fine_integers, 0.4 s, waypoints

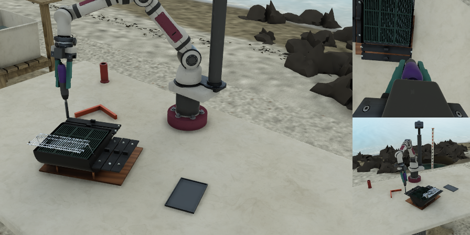R 419 -252 236, 24 10 -97, 43 -90 1, 29. Camera 1178 902 839, -68 -55 -49, -64 77 1
41894,-25207,23647,-29917,-6751,-3994,2930

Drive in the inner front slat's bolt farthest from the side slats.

42012,-25189,23640,-29838,-6714,-3923,18
